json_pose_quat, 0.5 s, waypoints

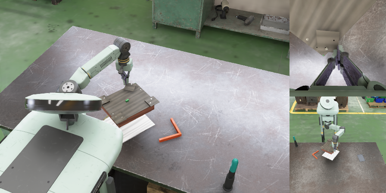R 808 108 209, 2 -4 -100, -18 98 -4, 0. Base. Camera -470 -560 1448, 67 29 -69, 39 -92 -1
{"arm": {"position": [0.808, 0.108, 0.209], "rotation": [0.008, -0.093, 0.995, -0.021], "gripper": 0.000}, "base": [0.000, 0.000, 0.000]}

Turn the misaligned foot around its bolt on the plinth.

{"arm": {"position": [0.806, 0.109, 0.185], "rotation": [-0.001, -0.114, 0.993, -0.012]}}
